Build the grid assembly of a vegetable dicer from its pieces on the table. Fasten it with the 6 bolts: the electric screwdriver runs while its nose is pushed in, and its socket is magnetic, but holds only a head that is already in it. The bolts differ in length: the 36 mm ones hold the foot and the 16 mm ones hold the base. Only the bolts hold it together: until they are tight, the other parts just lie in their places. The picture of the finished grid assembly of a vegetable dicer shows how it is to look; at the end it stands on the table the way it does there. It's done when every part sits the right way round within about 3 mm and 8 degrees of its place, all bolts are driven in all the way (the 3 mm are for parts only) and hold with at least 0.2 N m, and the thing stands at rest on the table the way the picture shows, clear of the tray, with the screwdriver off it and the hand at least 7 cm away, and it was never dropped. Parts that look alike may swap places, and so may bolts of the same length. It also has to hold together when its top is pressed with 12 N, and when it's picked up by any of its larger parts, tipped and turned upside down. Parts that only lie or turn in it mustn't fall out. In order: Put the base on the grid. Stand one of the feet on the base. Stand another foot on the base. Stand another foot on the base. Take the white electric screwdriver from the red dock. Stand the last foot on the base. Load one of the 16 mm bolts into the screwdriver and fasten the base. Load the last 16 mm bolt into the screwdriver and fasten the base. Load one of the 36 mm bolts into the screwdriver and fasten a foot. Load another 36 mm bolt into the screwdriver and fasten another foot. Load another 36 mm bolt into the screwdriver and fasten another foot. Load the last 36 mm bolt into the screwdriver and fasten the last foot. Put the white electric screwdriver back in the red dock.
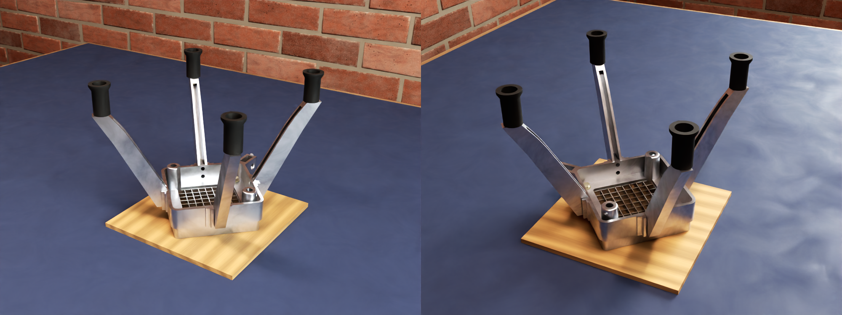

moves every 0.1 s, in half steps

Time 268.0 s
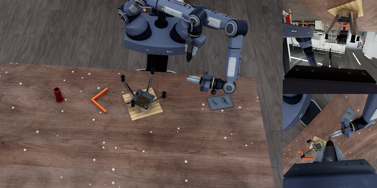C554 R568810543499600500579500439031e507761592 L570859541406510531469500405004e627791570

R497506503 L478490509
L487494506
L490494504
hold
L497498503
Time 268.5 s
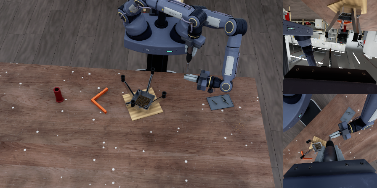C554 R568812543499600500579500439031e507761591 L566857542406509531468500405004e626789571

hold
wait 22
R497500500
R496510496
R493518493
R494514497
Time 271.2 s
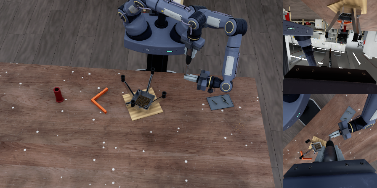C554 R567814541499600500579500439031e507762591 L566857542406509532468500405004e626789571

R496508501500504500500
R498504504500510500500
R497504506500522500500
R497504506499542501500
R497502503499564501500
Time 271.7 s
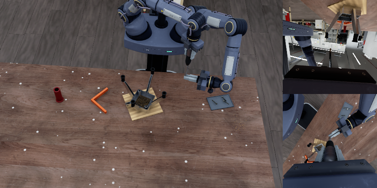C554 R567816542499600500567500426031e507761591 L566857542406509532468500405004e626789570

R497500503500580500500
R497500503500588500500
R497500503499592501500
R498500504500590503500
R497498503500590500500
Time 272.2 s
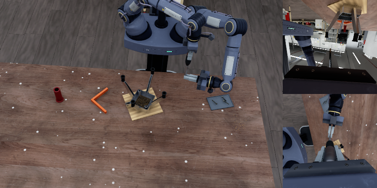C554 R567816542499600500487500401031e509760594 L566857542406509532468500405004e626789571

R497498503500586500500
R497498503500576500500
R498498504499554501500
R498498504500528500500
hold
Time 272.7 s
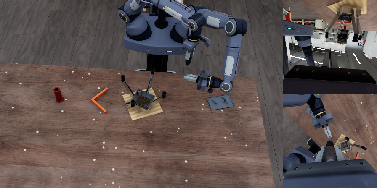C554 R568816542499600500442500419031e511759597 L567857542406509532468500405004e626789571

R497498503500502500500
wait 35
L499498501500500500514
L499498501500500500511
hold
hold
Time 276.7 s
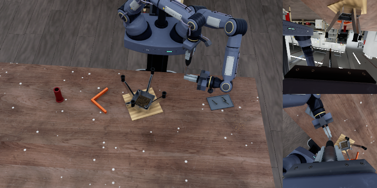C554 R568816542500600500441499419031e511759597 L566857542406509532468500405004e626789570

hold
R497496503
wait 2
L500498503
L513498499
L529498493
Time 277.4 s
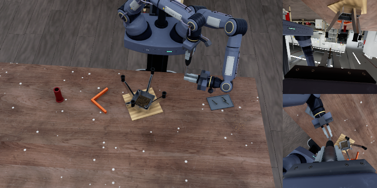C554 R567817542499600500441500419031e511759597 L567857542406509532468500405015e627790571

L547502487496500496500
R496496504 L560506486491500490500
R483496505 L564514490481502476500
R464494505 L564522493472504466500
R439490504 L562528497468506459500
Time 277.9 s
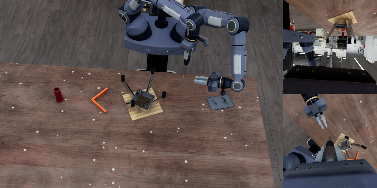C554 R564816543499600500441500419031e509757598 L583860538409527531467493406015e629787573

R419486506 L564532499467506457500
R402482508 L564538502467508457500
R395480512 L564544502468512456500
R395480512 L559548503471512456500
R392480509 L559552503471514456500
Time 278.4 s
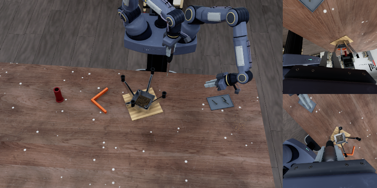C554 R540813544500600500441500419031e491750605 L600871537429567524454482413015e627778579

R392482509 L556554505471516456500
R395484509 L554556505474516456500
R396484511 L548560505475516455500
R392486509 L545566505477516454500
R391488511 L538568506478518452500
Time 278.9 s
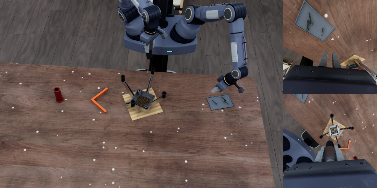C554 R512809546500600500441500419031e475746615 L614887538464592512435484426015e622773580

R391492511 L534570504479518454500
R395498509 L525570501482518457500
R398504509500500500500 L520570501486516464500
R410520509 L510562502491510476500
R429532508 L506548503495504488500
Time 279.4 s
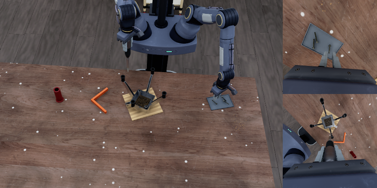C554 R485811549500600500441500419031e465746624 L620906539498600501422499438015e612777571

R457538507 L501534501
R481534503 L500522503
R496526504 L499514501
R499516501 L499508501
R500510503
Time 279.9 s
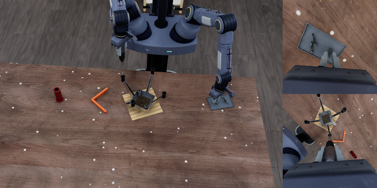C554 R479819549500600500441500419031e464746624 L620912539500600500421500438015e611782568

R500506503 L500500503
hold
hold
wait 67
R501500501 L500500500
R503502500 L500502500
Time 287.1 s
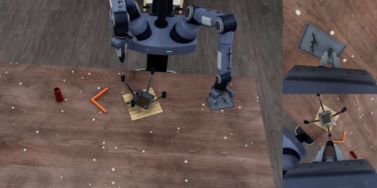C554 R479821549500600500441500419031e464746624 L620912539500600500421500438015e612782568

R503504500
R501506501 L500502503
R500508503 L500502503
R500508503
R500508503 L500502500
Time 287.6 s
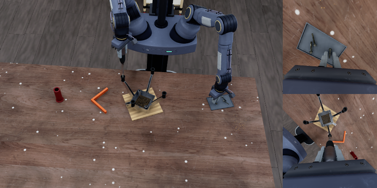C554 R480823549500600500441500419031e464746623 L621913539500600500421500438015e612782568

R500508503
R499506501 L500502503
R498504504 L500502503
R498502504
R500502503 L500502500
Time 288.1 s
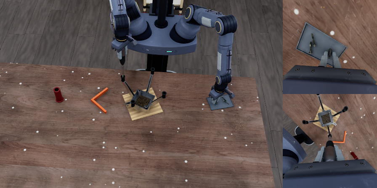C554 R480825549500600500441500419031e464747623 L621914539500600500421500438015e612783567

R499502501
R500502503 L500502500
R500504503 L500502503
R500508503 L500502503
R499510501 L500502503
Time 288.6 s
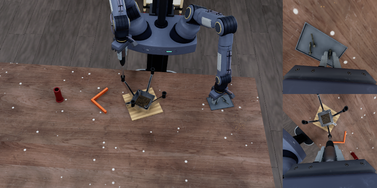C554 R480827549500600500441500419031e464747622 L621915539500600500421500438015e612784567

R499508501 L500502500
R500508503
R500508503e509498495 L499502501
R500508503 L500502503
R501508501 L500502503
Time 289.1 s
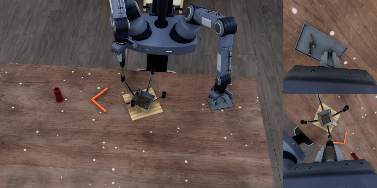C554 R480830549500600500441500419031e465746621 L621916539500600500421500438015e612785566

R499508501
R499508501
R500504503
R500502503
R500500503
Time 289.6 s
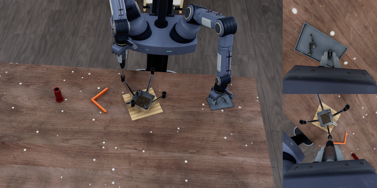C554 R480833549500600500441500419031e465747620 L621916539500600500421500438015e612785566

R500500503
hold
R500498503
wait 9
L499498501500500500485
R500502503
R500506503
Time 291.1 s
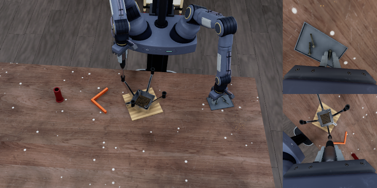C554 R480833549500600500441500419031e465747620 L620916539500600500421500438013e612785566

R500510503
R499512501
hold
R499508501
hold
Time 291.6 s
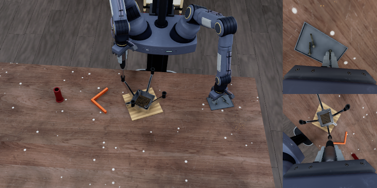C554 R480834549500600500441500419031e465747620 L620916539500600500421500438004e612785566

R500508503
hold
R498508504
hold
hold
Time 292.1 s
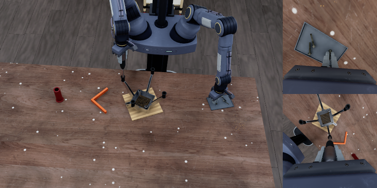C554 R480834549500600500441500419031e465747620 L620916539500600500421500438004e612785566

R500508503
hold
R500508503
hold
R500508503
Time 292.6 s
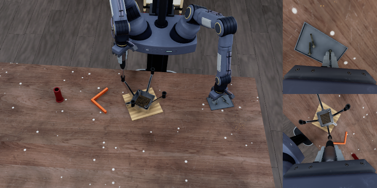C554 R480834549499600500441500419031e465747620 L620916539500600500421500438004e612785566

R499510501
hold
hold
R498510504
hold
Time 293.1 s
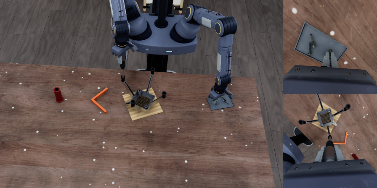C554 R480835549500600500441500419031e465747619 L621916539500600500421500438004e612785566

hold
hold
hold
R500510503
hold
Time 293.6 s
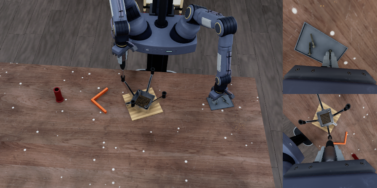C554 R480835549500600500441500419031e465747619 L620916539500600500421500438004e612785566

hold
hold
hold
hold
hold
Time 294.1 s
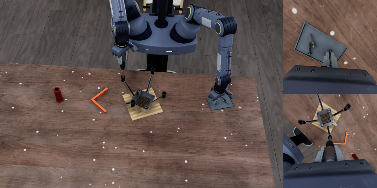C554 R480835549500600500441500419031e465747619 L620916539500600500421500438004e612785566

hold
hold
hold
hold
hold
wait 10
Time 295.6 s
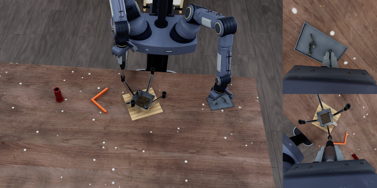C554 R480835549499600500441500419031e465747619 L620916539500600500421500438004e612785566

hold
hold
hold
hold
hold
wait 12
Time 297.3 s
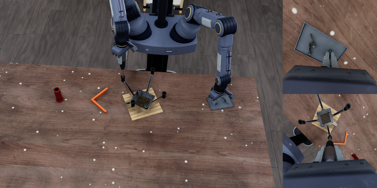C554 R480835549499600500441500419031e465747619 L620916539500600500421500438004e612785566

hold
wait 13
R500498503 L501488501
R498484504 L501472501
R498470504 L497454503501508504500
R500456503 L491440502505520509500
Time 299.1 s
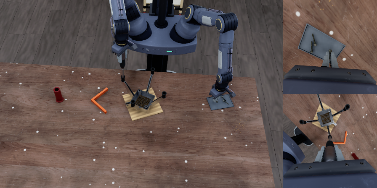C554 R480831549500600500441500419031e465747621 L620909539498600501419499442004e612781569

R510442502 L490442504508532515500
R524432500 L487452501508540520500
R545426499 L484458501509546524500
R565428497 L482462501507548526500
R581436497 L480464502506546527500
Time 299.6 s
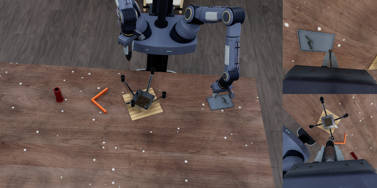C554 R489815548499600500441500419031e467746622 L617898539483598511405487472004e621776576

R589444494 L479466500503546527500
R597452493 L476466500500546530500
R599462493 L473466500499544531500
R604468495 L472466499497544532500
R602472493 L472468499497544532500
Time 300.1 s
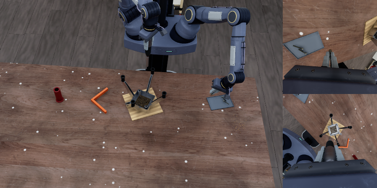C554 R517803546499600500441500419031e477746614 L610888538463590524410458515004e629779579

R605476494 L469468499496544534500
R605482494 L469470499493542534500
R604486495 L467470500491540535500
R605492494 L465470500490538536500
R602500493 L465472500488536538500
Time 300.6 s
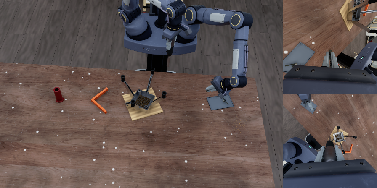C554 R545800543499600500441500419031e494750604 L602881537447577535440436548004e634785578

R605506494 L465472500487536539500
R598516495 L466472501485534540500
R585526495 L465472500484532539500
R562534497 L463474501483530540500
R536536497 L460474501481530542500
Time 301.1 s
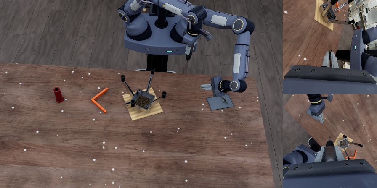C554 R567807541499600500441500419031e512759596 L593874537433560543483431570004e637793576

R514530501 L462474500481528542500
R501522504 L463474501480526543500
R498512504 L464476503480524543500
R497506503 L463476504478522544500
R497502503 L466476504478518544500
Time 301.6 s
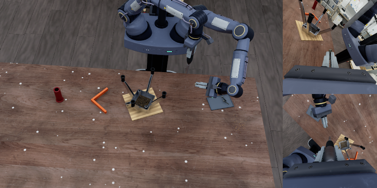C554 R569812541500600500441500419031e513760596 L584868537423540550525447581004e640803574

L464476505477518546500
L464478505475516547500
L463478507475514547500
L464478508475510544500
L464478511475508541500
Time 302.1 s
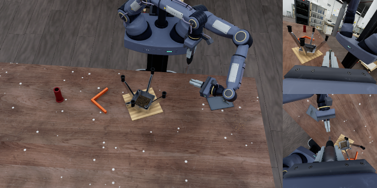C554 R569812541500600500441500419031e513760596 L576863538418521554550479584004e642813573

L464478514480506537500
L465480518486504526500
L468484518492502515500
L475486514
L485490511
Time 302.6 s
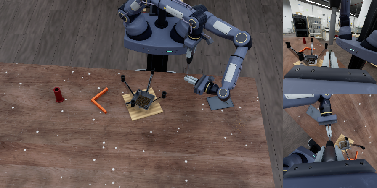C554 R568812541500600500441500419031e513760596 L567859542417509555555500584004e643817574

L490494509
hold
L496498504
hold
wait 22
R494504505
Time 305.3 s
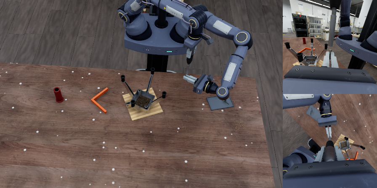C554 R568812541500600500441500419031e513760596 L567858542417509555555499584004e643816574

R491514511
R491518511
R493514507
R496508504500498500500
R497506503500490500500 L499498501
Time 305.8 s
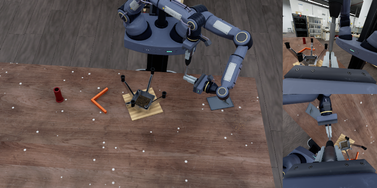C554 R567816542500600500442500419031e511758597 L567858542417509555555499584004e643816574

R497504503500474500500 L499496501499500501500
R497502503501452501500
R497502503501434501500
R497502503500418500500
R497502503500408500500
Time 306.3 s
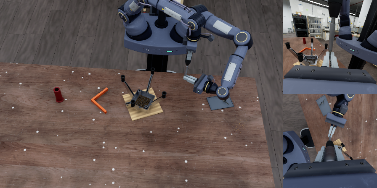C554 R567816542499600500493500400031e509759595 L567858542417510555555500584004e644816574

R497502503500406500500
R497502503501406501500
R497504503501408501500
R497504503501414501500
R497504503500426500500
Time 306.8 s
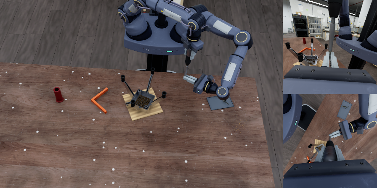C554 R567816542499600500562500422031e507761591 L567858542417510555555500584004e644816574

R497504503500450500500
R497504503500476500500
hold
hold
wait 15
R498496504
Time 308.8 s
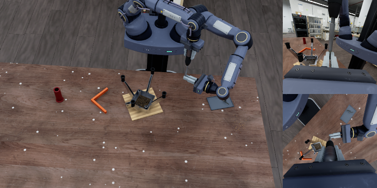C554 R567816541499600499578500438031e506761590 L567858542417510555555500584004e644816574

R500486506
R502480509
R505480509
R505486509
R502490509
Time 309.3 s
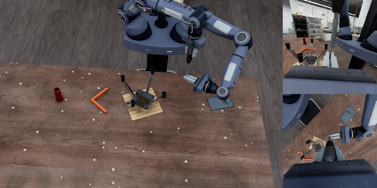C554 R568813543499600500578501438031e507761591 L567858542417509555555500584004e644816574

hold
L497500503
hold
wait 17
R496500501
R492508497
